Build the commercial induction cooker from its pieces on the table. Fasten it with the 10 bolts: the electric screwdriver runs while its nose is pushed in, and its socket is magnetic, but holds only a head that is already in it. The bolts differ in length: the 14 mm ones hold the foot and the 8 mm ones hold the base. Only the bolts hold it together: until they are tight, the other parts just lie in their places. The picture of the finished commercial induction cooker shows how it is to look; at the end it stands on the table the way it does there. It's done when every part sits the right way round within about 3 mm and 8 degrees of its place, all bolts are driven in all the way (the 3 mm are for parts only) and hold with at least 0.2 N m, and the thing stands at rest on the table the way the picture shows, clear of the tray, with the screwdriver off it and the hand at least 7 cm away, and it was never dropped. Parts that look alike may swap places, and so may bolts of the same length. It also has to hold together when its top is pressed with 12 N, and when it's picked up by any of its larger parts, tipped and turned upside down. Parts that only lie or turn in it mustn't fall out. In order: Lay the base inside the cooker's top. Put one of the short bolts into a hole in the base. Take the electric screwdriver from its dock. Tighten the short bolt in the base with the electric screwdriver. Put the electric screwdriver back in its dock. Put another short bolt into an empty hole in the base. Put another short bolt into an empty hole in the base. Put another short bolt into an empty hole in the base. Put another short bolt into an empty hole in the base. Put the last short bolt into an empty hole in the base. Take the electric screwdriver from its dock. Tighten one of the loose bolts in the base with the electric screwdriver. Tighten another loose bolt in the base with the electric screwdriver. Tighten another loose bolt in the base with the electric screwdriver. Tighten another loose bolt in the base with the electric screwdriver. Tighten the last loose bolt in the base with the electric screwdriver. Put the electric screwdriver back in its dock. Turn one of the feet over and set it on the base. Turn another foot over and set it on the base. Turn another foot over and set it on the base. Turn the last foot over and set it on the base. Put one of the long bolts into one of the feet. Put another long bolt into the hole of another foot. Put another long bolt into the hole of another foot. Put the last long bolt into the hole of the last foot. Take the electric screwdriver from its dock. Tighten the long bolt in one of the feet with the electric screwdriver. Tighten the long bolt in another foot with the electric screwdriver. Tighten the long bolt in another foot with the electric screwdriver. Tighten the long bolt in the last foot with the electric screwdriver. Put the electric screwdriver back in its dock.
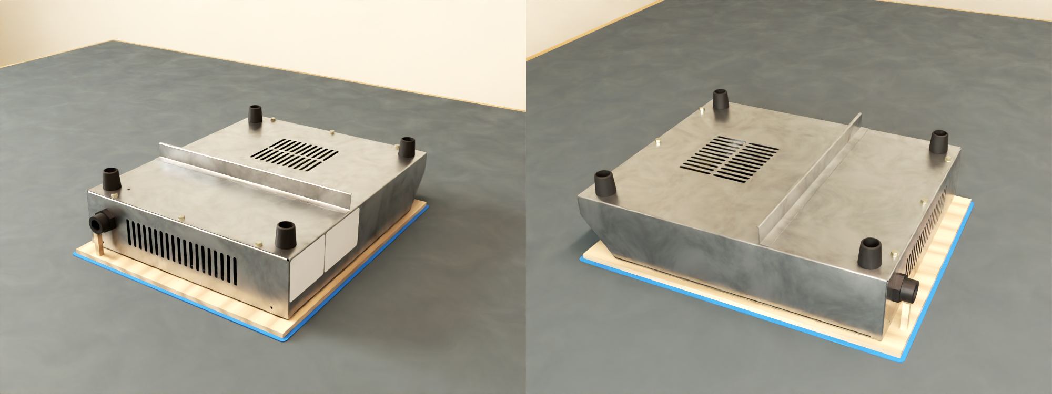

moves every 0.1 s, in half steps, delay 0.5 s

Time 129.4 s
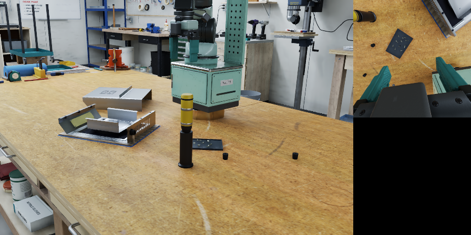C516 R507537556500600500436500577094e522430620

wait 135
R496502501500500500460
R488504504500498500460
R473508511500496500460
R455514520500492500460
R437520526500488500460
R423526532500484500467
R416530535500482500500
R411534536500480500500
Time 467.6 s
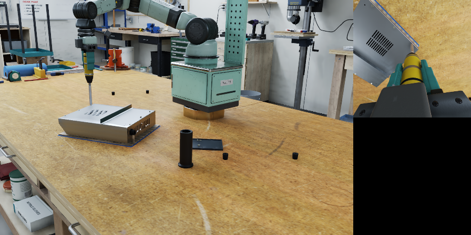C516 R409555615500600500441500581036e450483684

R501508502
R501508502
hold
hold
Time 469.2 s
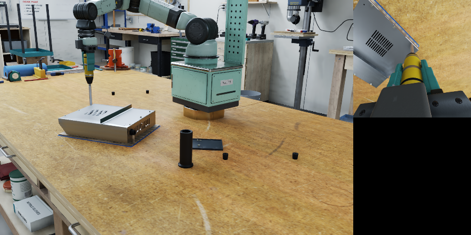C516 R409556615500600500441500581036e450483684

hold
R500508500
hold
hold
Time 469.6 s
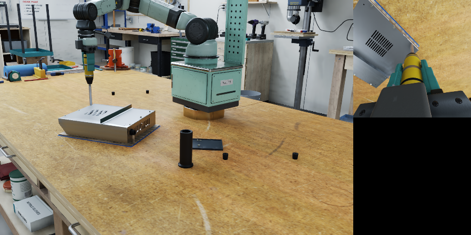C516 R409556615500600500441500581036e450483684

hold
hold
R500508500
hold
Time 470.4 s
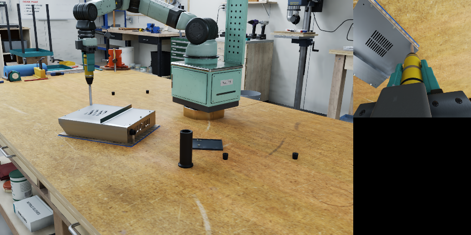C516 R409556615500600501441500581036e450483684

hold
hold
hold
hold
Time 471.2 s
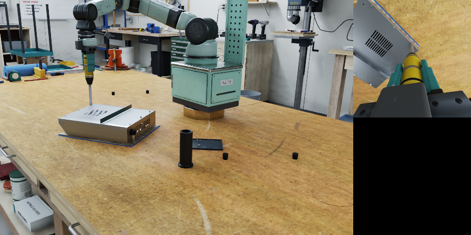C516 R409557615500600501441500581036e450484684

hold
hold
hold
hold
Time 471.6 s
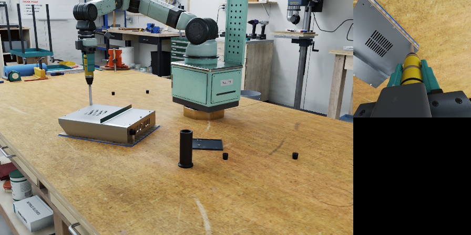C516 R409557615500600501441500581036e450483684

hold
hold
hold
hold
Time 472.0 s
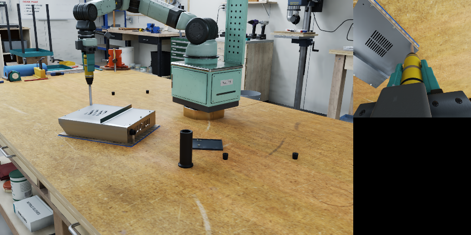C516 R409557615500600501441500581036e450484684

hold
hold
hold
hold
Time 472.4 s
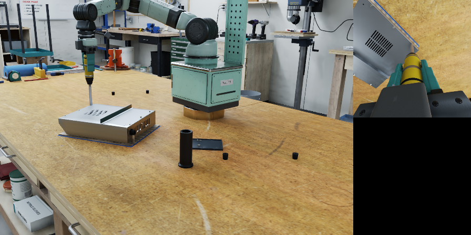C516 R409557615500600501441500581036e450484684

hold
hold
hold
hold
hold
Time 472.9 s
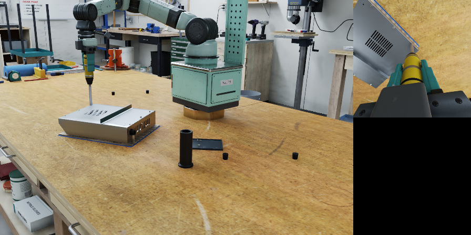C516 R409557615500600501441500581036e450483684

R500502500
R500494500
R503480500
R507464499499500498500
R530452487497500490500e504488499
R559456469494500479500
R584468455492500471500
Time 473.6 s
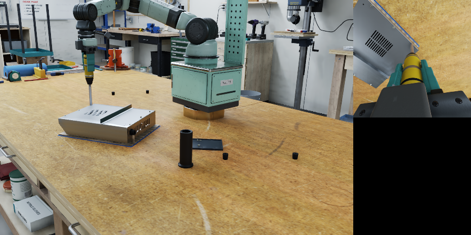C516 R409556615500600501441500581036e450483684

R594480452491500466500
R599494451492500463500
R597506452493500465500
R594518452491500466500
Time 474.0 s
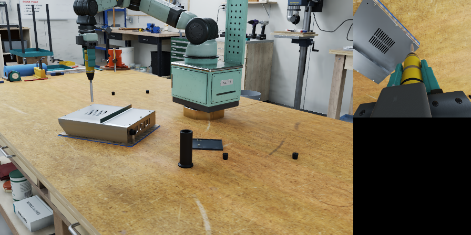C516 R412550614502600500442502581036e451481684

R591528457493500468500
R573536466493500475500
R554542475495500481500
R532540485496500488500
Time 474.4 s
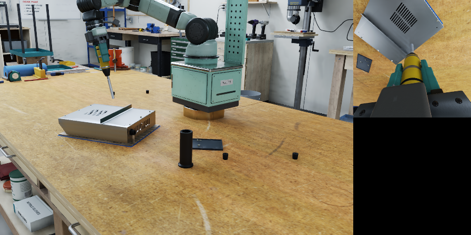C516 R433547603528596493445522581035e449484681

R515530493
R505516496
hold
hold
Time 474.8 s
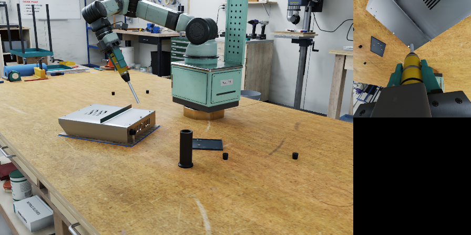C516 R448552596545589489450535579036e446490680

hold
hold
hold
hold
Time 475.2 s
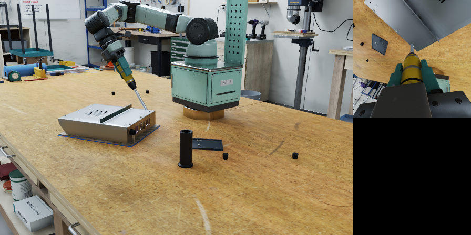C516 R453559594549586488452539579036e444496679

hold
hold
hold
R498498501502500499500
hold
R500498500
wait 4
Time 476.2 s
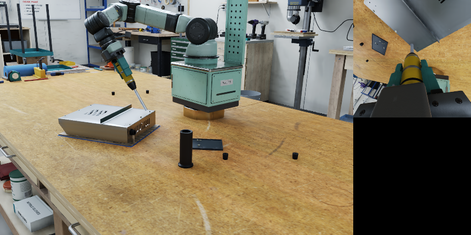C516 R452559594549586488452538579036e444496679

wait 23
R501498502
R505498503
R508498504
R509500505
R509500505
R509502505
R508502504
R505502503
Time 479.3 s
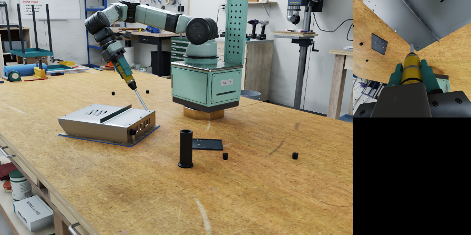C516 R453559594549586488452538579036e444495679

R503502500
hold
R502500499
R500502500
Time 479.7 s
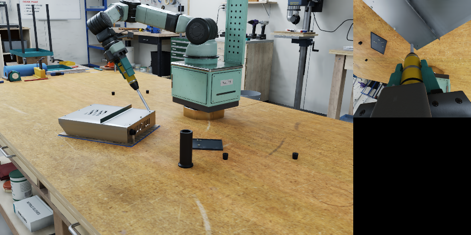C516 R455559595549586488452538579036e445495680

hold
hold
hold
R501502502
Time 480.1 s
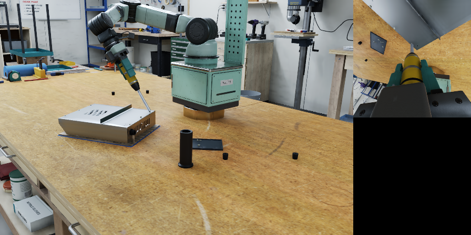C516 R456560595549586488452538579036e445496681

R503504500
R504506502
R506506501
R506506501
R506506501
R503506500
